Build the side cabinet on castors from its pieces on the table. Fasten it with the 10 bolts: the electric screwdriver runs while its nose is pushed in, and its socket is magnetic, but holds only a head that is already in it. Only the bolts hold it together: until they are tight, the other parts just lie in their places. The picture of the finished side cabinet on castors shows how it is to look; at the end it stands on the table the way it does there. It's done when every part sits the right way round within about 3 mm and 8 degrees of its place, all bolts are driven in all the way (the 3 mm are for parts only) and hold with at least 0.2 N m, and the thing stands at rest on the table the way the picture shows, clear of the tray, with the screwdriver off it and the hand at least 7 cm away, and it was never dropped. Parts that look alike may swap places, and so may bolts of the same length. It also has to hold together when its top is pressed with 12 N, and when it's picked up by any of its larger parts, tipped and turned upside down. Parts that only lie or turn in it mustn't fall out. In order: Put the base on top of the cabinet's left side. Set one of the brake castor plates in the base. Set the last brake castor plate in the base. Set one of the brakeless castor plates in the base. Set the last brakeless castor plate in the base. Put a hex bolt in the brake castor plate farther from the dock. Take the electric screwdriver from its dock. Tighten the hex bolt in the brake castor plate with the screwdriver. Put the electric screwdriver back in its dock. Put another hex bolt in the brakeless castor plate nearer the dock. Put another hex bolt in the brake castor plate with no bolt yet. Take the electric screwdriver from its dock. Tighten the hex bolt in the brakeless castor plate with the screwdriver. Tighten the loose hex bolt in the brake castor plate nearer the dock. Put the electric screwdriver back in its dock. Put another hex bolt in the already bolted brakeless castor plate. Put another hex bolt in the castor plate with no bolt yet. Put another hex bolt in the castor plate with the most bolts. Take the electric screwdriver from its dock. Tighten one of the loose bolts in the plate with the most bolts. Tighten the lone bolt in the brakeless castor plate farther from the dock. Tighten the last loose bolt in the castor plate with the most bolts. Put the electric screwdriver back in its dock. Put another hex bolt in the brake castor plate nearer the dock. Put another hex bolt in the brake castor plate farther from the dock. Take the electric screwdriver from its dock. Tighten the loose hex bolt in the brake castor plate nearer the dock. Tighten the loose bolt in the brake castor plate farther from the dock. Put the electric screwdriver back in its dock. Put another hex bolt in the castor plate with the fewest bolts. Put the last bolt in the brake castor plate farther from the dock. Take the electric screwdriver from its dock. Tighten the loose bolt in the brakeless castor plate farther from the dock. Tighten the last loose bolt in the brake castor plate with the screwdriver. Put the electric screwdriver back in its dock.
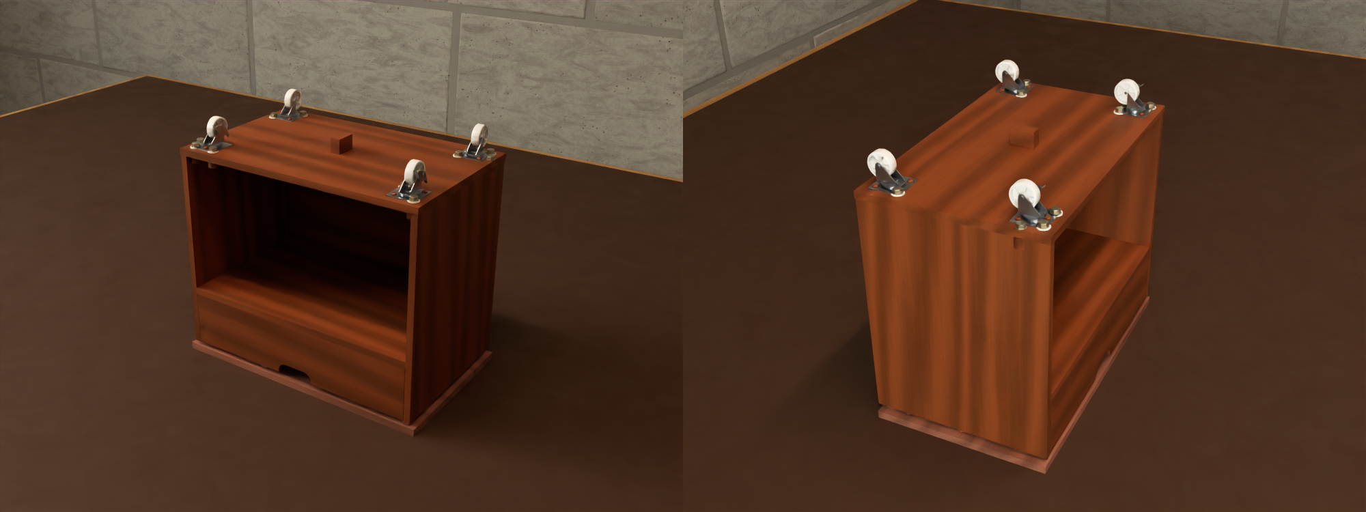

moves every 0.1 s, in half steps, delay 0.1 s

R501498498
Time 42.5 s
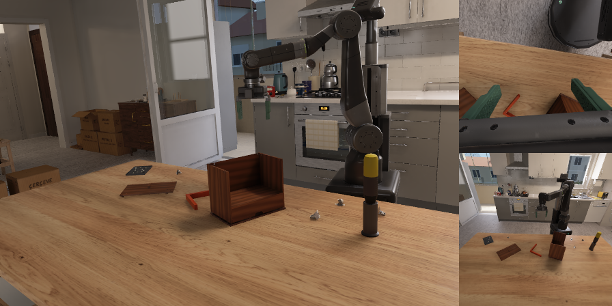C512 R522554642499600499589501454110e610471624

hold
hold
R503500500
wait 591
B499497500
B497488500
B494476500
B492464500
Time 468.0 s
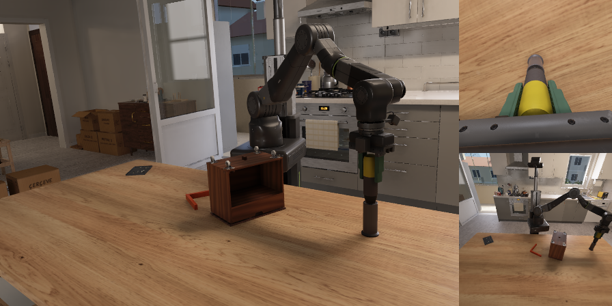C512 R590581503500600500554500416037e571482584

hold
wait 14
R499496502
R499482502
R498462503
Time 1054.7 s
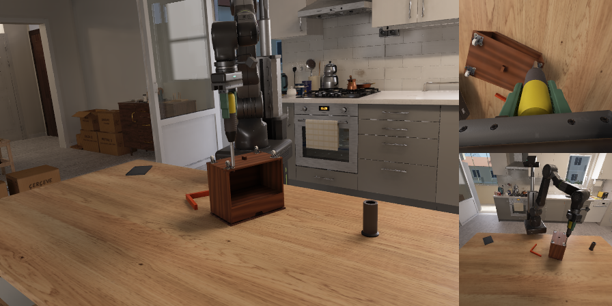C512 R497536538500600500452500412037e517443621

hold
hold
hold
R500504503
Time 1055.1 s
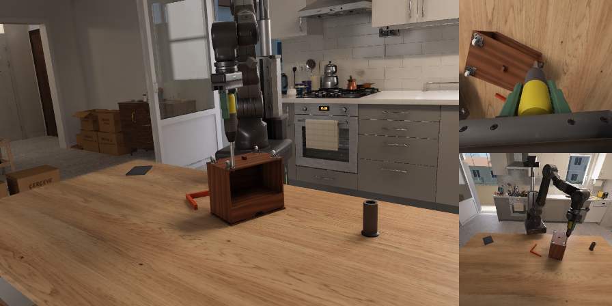C512 R497536538500600500452500412037e516443621

hold
hold
hold
R500504503
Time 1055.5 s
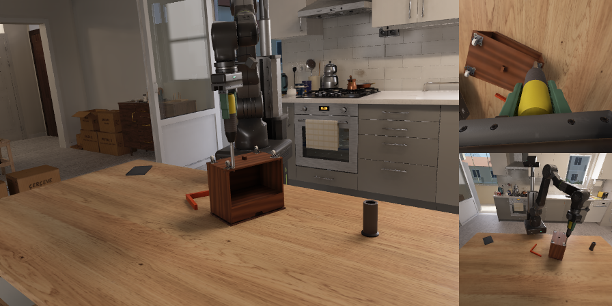C512 R497536538500600500452500412037e516443621

hold
R500504503
hold
hold
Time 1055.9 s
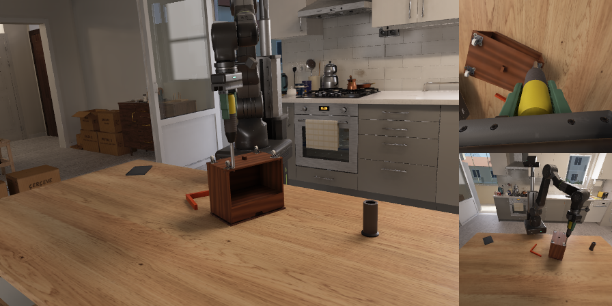C512 R497536538500600500452500412037e516443621

R502504504
hold
hold
R500502503
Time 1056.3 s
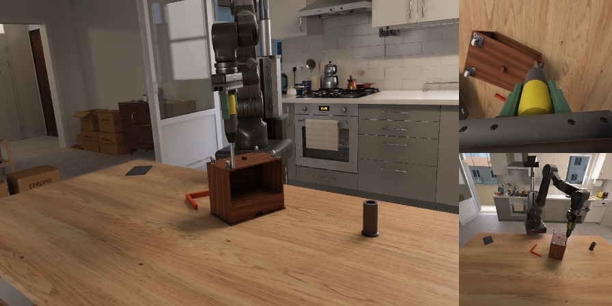C512 R498537538499600500452500412037e517443621

hold
hold
hold
R500504503
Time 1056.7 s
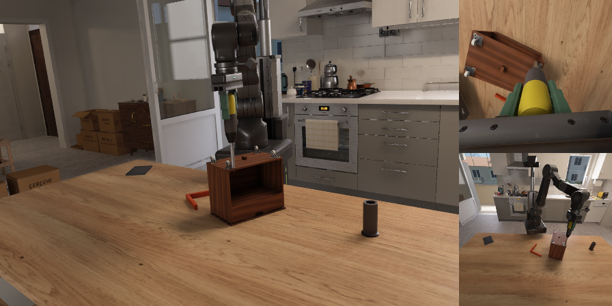C512 R497537538500600500453500412037e516443621

hold
R500502503
hold
hold
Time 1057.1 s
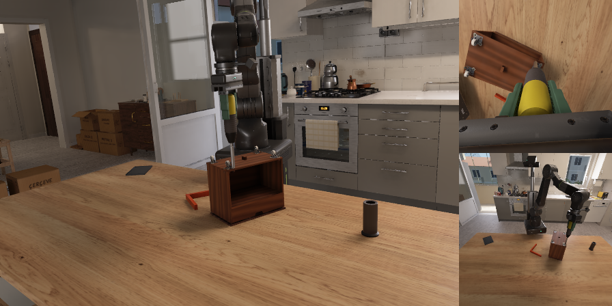C512 R497537538500600500453500412037e516443621

hold
hold
hold
hold
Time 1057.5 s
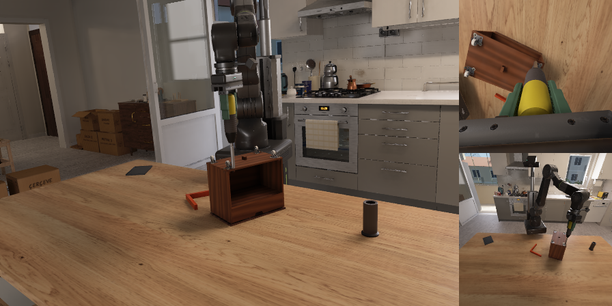C512 R497537538500600500452500412037e516443621

hold
hold
hold
hold
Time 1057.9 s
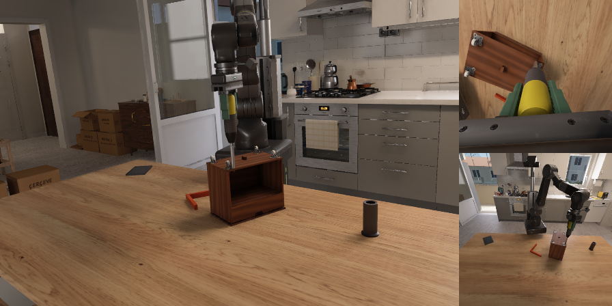C512 R497537538500600500452500412037e516443621

hold
hold
hold
hold
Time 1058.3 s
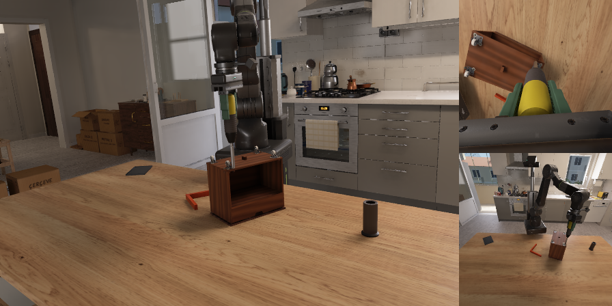C512 R497537538500600500452500412037e516443621

hold
hold
hold
hold
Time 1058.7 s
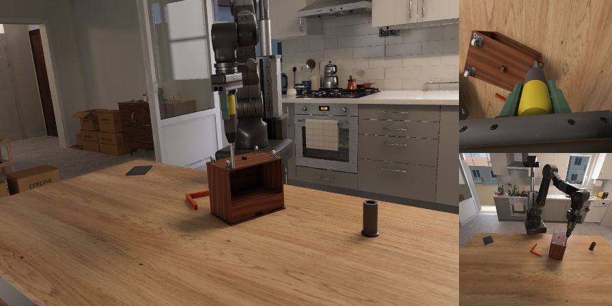C512 R497537538500600500452500412037e516443621

hold
hold
hold
hold
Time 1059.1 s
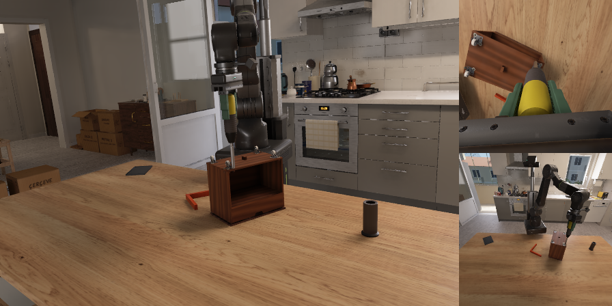C512 R497537538500600500452500412037e516443621

hold
hold
hold
hold
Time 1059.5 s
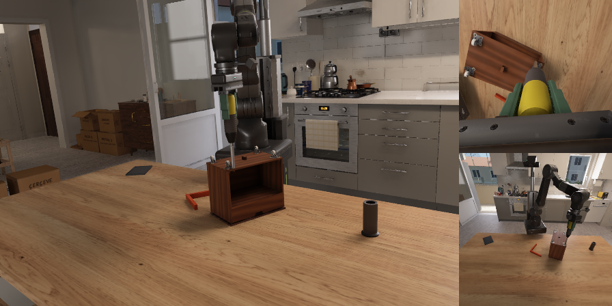C512 R497537538500600500452500412037e516443621

hold
hold
hold
hold
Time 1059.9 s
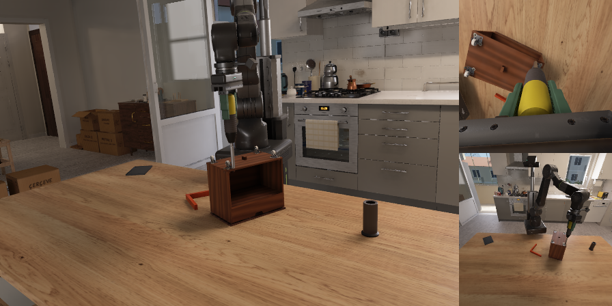C512 R497537538500600500452500412037e516443621

hold
hold
hold
R500500503
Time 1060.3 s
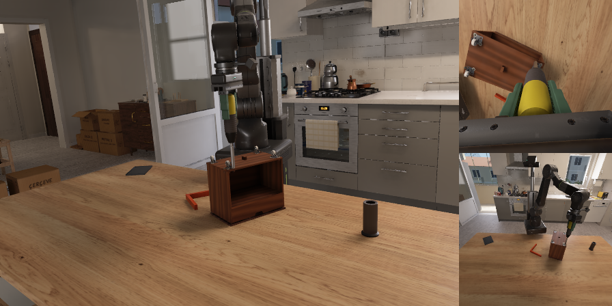C512 R497537538500600500452500412037e516443621

hold
R500502503
hold
hold
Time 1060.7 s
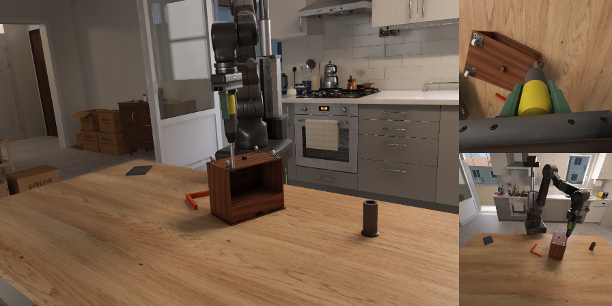C512 R497537538500600500452500412037e516443621

hold
hold
hold
hold
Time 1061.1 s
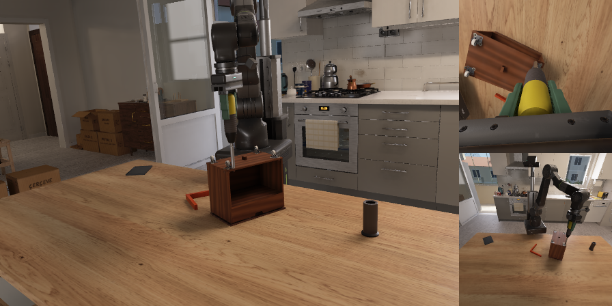C512 R497537538500600500452500412037e516443621

hold
hold
hold
hold
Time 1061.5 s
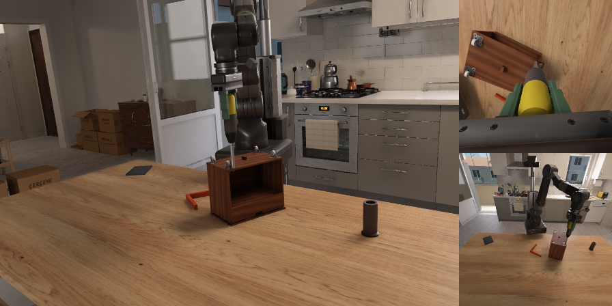C512 R497537538500600500452500412037e516443621

hold
hold
hold
hold
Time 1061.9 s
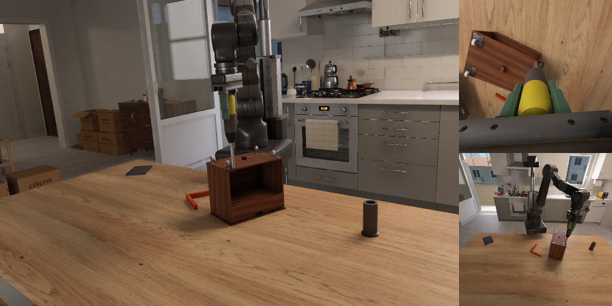C512 R497537538500600500452500412037e516443621

hold
hold
R500500503
R500498503
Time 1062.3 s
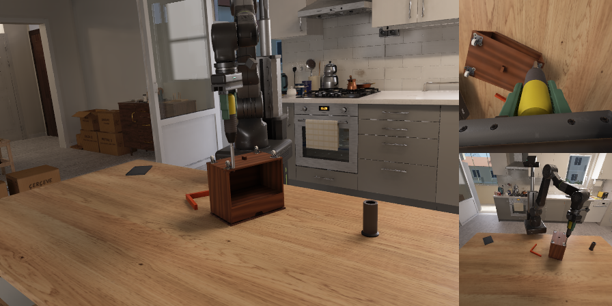C512 R497537538500600500452500412037e516443621

R500496503
R500496503
R502494504
R502492504
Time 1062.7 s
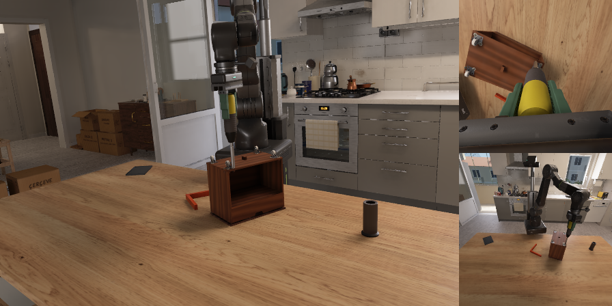C512 R497536538500600501452500412037e516443621

R500490503
R500488503
hold
R499494504
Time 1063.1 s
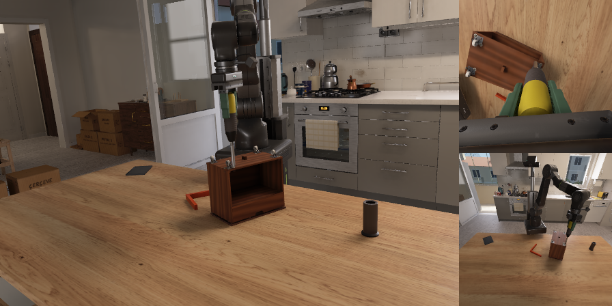C512 R498536538500600501452501412037e517443621

hold
hold
hold
hold
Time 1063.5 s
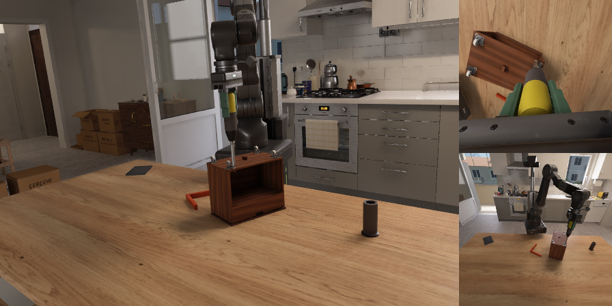C512 R498535538500600501452501412037e516443622

R499500504
R499504504
R500504503
R500504503
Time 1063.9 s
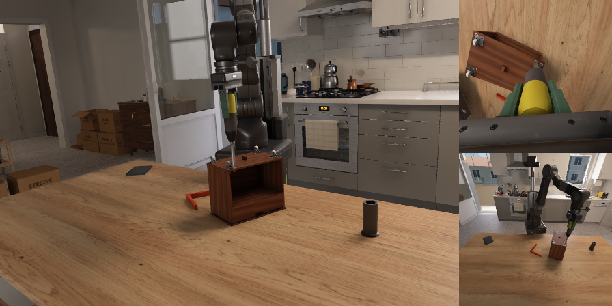C512 R498536538500600500452501412037e516443621

R500504503
R498504503
hold
R500504503
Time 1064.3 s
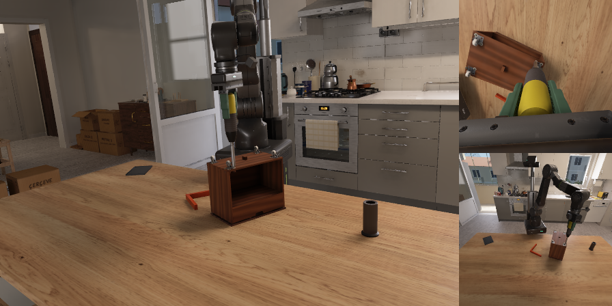C512 R498536538500600500453501412037e516443621

R500504503
R499504502
hold
R498504503
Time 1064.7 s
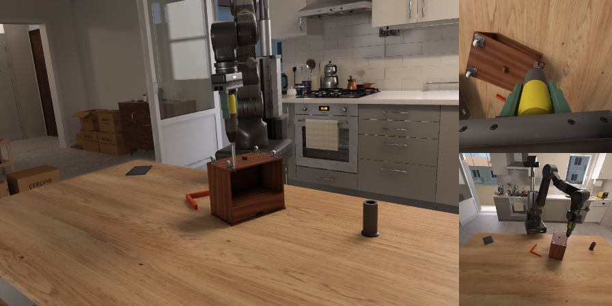C512 R498536538501600500452501412037e516443621

R498506503
hold
hold
R499502502
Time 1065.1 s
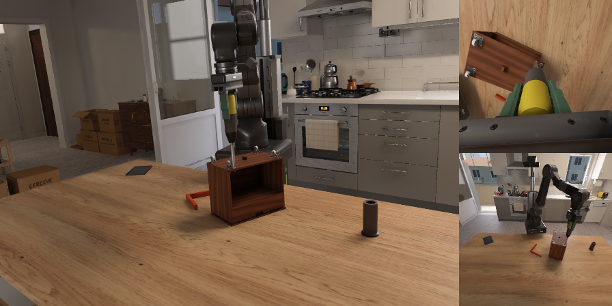C512 R498536538501600501453501412037e516443621

hold
R498504503
hold
hold
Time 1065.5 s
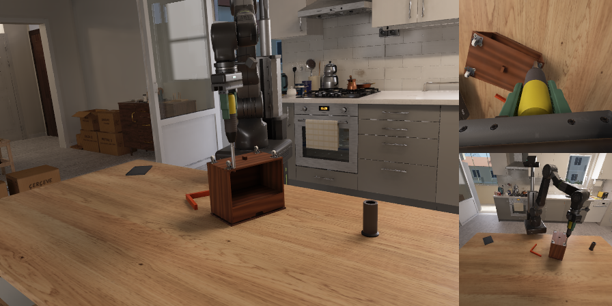C512 R498537538500600500453500412037e516443621

R499502504
hold
hold
R499504504
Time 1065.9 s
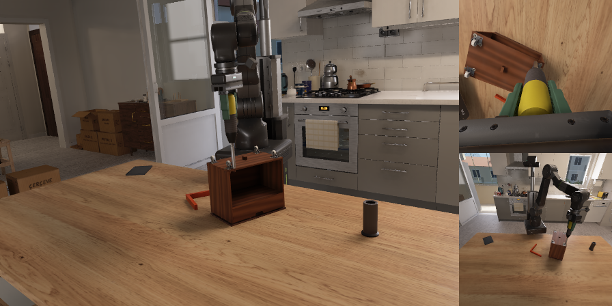C512 R498537538500600500452500412037e516443621

hold
R499502504
hold
hold
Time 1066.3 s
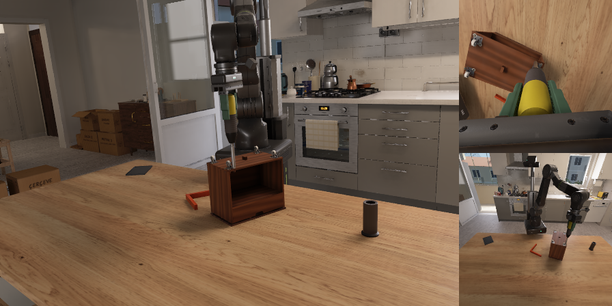C512 R498537538500600500453500412037e516443621

hold
R499504504
hold
hold
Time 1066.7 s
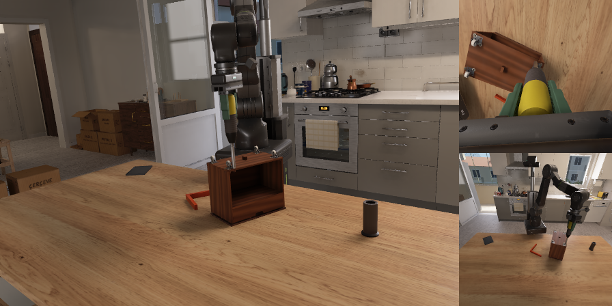C512 R498537538500600500452500412037e516443621

hold
hold
hold
hold
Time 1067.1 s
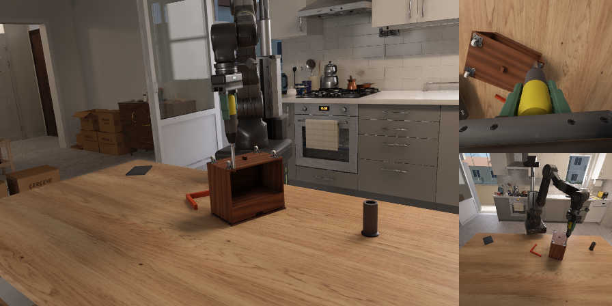C512 R498537538500600500453500412037e516443621

hold
hold
hold
hold
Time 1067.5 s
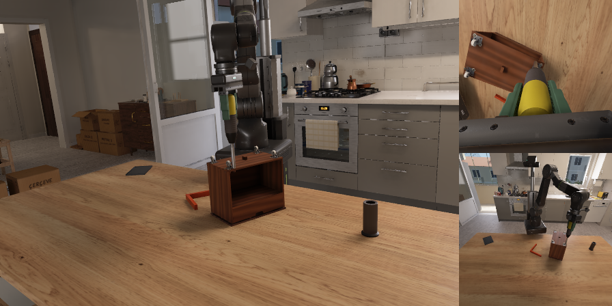C512 R498537538500600500452500412037e516443621

hold
hold
hold
R499504504
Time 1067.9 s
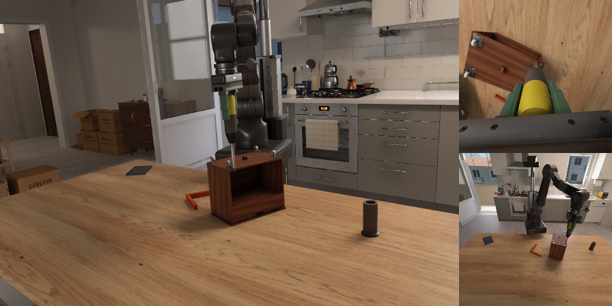C512 R498537538500600500452500412037e516443621

hold
hold
hold
R499502504
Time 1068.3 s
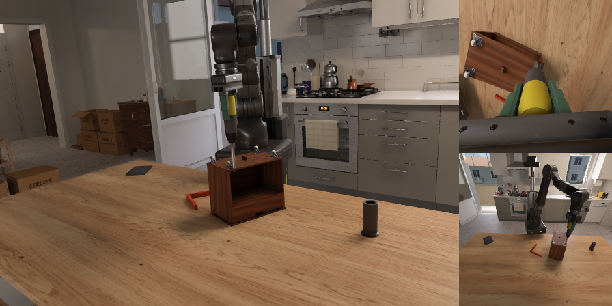C512 R498537538500600500453500412037e516443621

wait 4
R499504504
hold
hold
hold
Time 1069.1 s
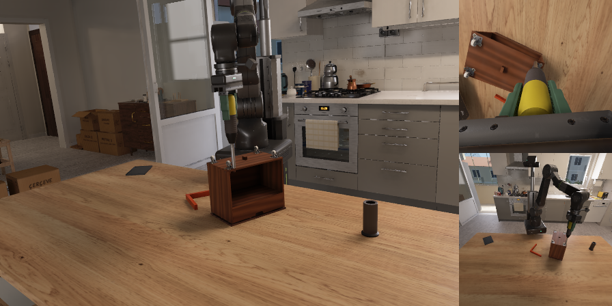C512 R498537538500600500453500412037e516443621

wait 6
R499502504
hold
R499500504
R498498503
R498498503
R499498504
R499496504
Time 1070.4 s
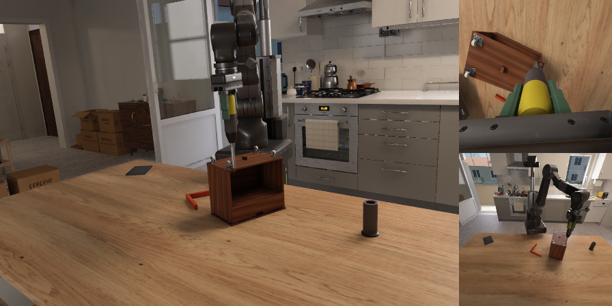C512 R498537538501600500453500412037e516443621

R499494504
R499492504
hold
hold
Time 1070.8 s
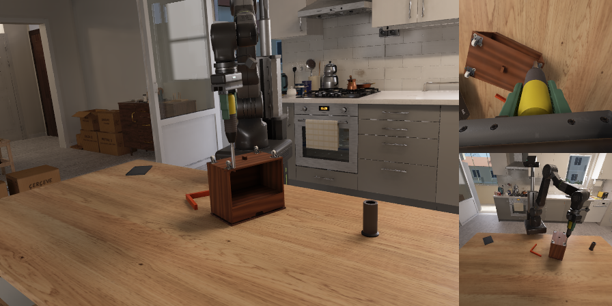C512 R497536538500600500452500412037e516443621

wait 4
R500498503
R500504503
R499506504
R499508504
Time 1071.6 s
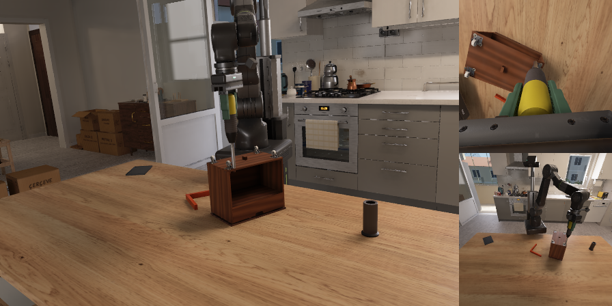C512 R498537538500600500452500412037e516443621

hold
hold
hold
hold
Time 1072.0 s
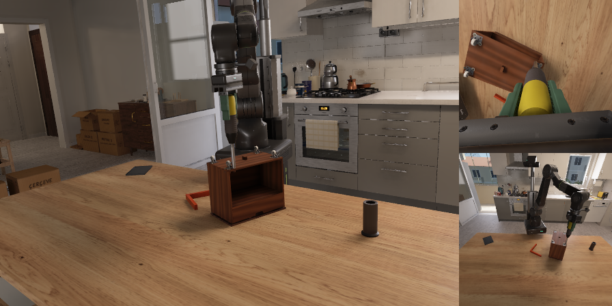C512 R498537538500600500453500412037e516443621

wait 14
R499502504
R499500504
R499498504502496501500
R499496504502492501500
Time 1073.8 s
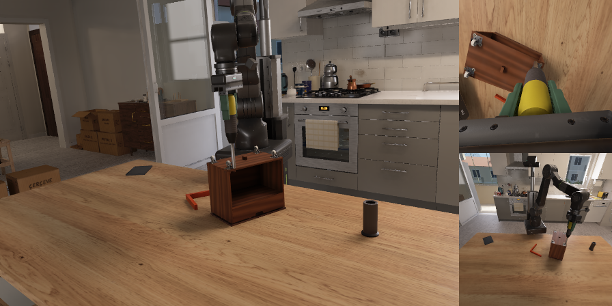C512 R498537538500600500453500412037e516443621

R499498504502494501500
R499498504502496501500
R499496504
hold
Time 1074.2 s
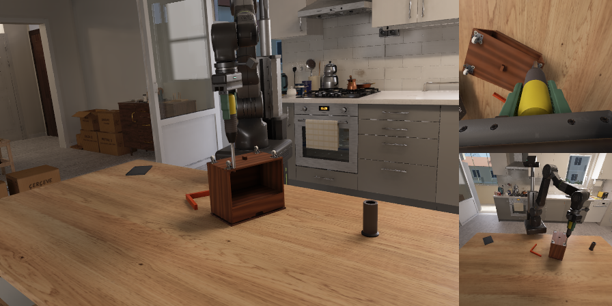C512 R498537538500600500457500410037e516443621

hold
R499494504
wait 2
R499494504
hold
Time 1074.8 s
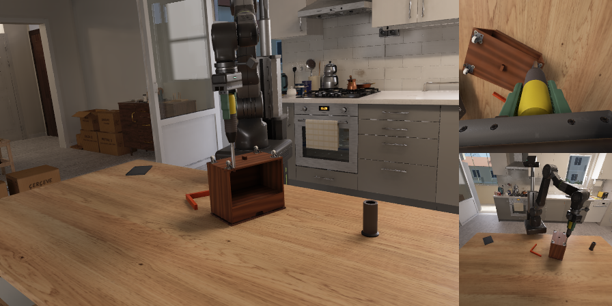C512 R498537538500600500457500410037e517443622

R499492504
hold
R499492502
hold
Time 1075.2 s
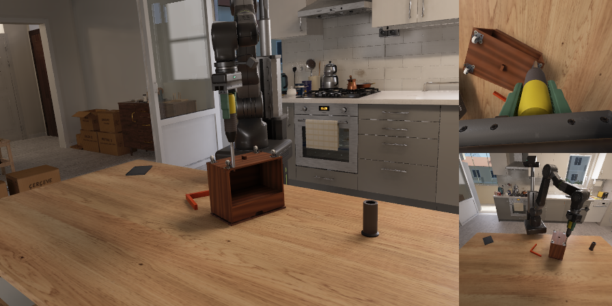C512 R498536538500600501457500410037e517443622

R500492503
R499492504
hold
hold
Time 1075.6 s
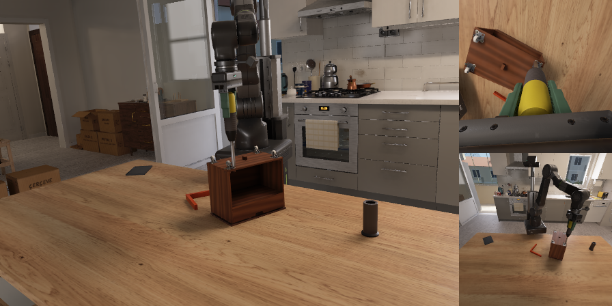C512 R498535538500600501457500410037e516443622

hold
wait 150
R500494503
R500480503
R500462503
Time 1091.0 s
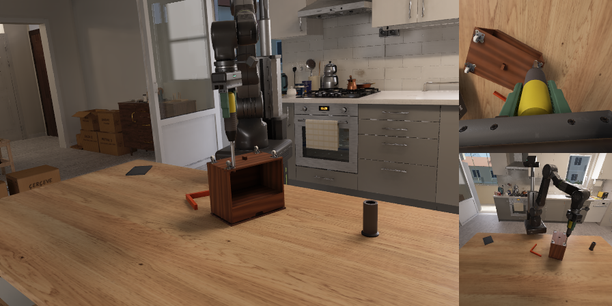C512 R498535538500600501457501410037e516443622

R517452498500490500500
R540450488500476500500
R563462478500470500500
R578480472500466500500
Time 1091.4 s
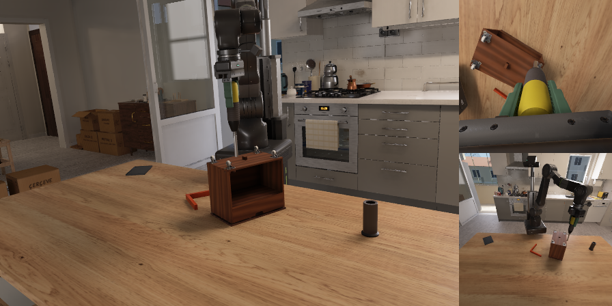C512 R502527537500600501465501406037e518442623

R585490469498464499500
R583494471498466499500
R582498473500466500500
R582502470500464500500
